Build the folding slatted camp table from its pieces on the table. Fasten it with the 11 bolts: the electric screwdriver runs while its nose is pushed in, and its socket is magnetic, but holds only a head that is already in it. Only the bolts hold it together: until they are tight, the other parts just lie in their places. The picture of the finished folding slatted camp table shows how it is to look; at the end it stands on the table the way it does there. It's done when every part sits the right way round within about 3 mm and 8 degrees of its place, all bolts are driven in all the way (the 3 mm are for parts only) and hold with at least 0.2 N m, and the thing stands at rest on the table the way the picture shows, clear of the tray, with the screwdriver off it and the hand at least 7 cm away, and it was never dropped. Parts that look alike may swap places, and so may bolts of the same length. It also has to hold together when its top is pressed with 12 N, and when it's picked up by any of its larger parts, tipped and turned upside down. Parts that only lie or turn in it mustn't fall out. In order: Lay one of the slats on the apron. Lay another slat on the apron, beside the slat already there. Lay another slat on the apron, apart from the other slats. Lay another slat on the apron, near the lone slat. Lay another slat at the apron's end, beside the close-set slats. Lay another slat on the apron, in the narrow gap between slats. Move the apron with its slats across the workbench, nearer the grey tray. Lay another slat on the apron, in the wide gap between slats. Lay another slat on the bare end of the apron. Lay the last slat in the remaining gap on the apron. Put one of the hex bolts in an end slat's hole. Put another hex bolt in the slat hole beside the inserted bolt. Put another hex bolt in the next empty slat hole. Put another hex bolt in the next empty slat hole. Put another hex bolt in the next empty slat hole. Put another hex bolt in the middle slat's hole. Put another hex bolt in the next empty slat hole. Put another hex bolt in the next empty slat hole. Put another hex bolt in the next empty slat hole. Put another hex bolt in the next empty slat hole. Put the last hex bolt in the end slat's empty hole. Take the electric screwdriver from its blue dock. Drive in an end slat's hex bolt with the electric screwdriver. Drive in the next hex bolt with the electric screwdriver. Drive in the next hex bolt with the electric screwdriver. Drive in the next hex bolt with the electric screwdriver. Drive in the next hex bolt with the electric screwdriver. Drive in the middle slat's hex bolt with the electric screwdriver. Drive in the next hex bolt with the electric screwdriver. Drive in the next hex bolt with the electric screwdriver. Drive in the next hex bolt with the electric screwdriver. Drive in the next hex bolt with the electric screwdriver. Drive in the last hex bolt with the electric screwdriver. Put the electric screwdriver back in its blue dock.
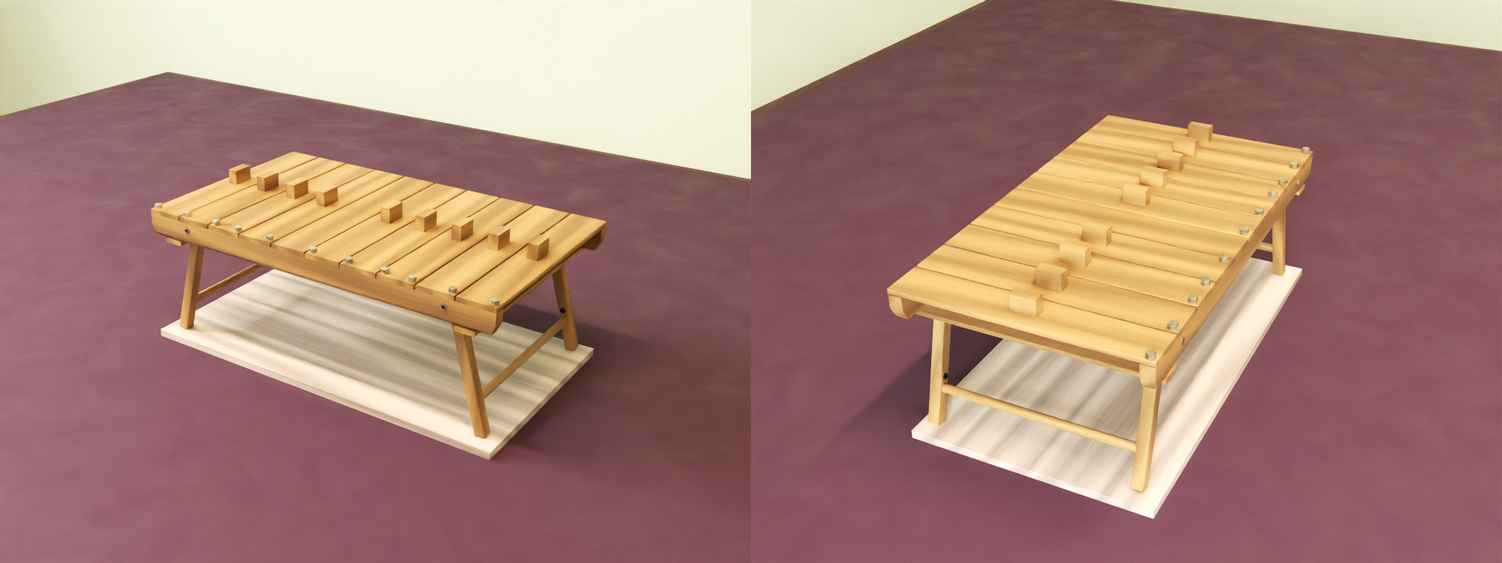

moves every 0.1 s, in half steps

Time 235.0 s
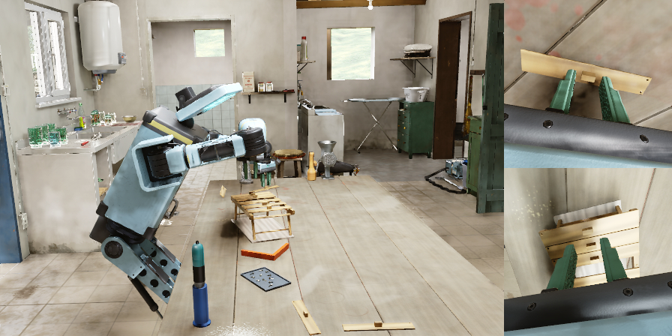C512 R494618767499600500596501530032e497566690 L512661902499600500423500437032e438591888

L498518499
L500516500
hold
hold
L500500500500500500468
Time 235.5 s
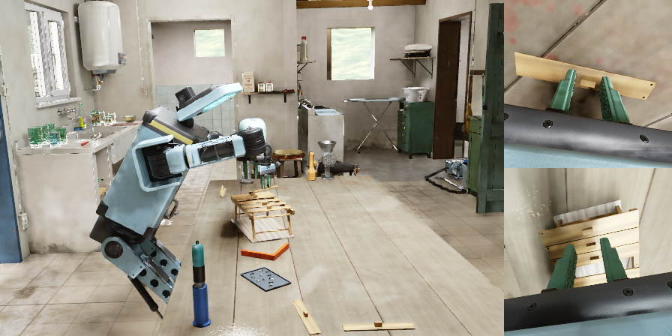C512 R494618767499600500596501529032e497566690 L512663902500600500423500437032e438592888

hold
hold
hold
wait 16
R500496491500504500500 L500492500
R501494480502506501500 L500480500
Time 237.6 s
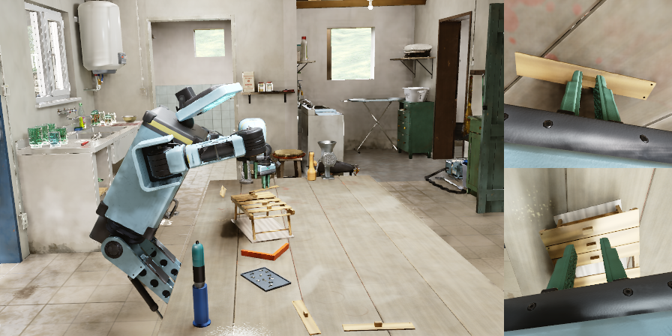C512 R494618766499600500596501528032e497566689 L512663902500600500423500437017e438592888

R502486459504512500500 L501460498
R503480435507520499500 L501446498
R503474419509524500500 L501450498
R502472412510526503500e486490396 L501466498
R502472408509528504500 L500484500
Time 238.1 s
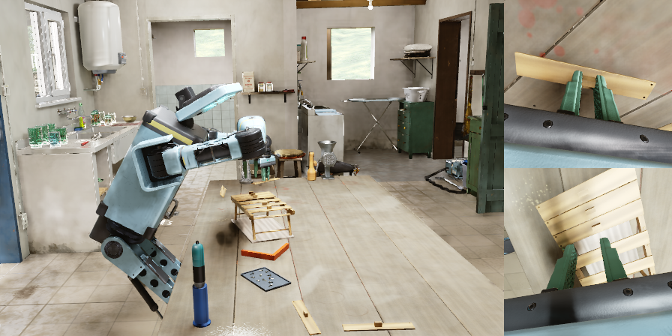C512 R494612748500600508599499510032e495564667 L512651902500600500423500437017e437589889

R501472405509528504500 L500496500
R501472405511526505500
R505472407512526503500
R505472407509528504500e444502400
R505472407508528506500 Le497498501
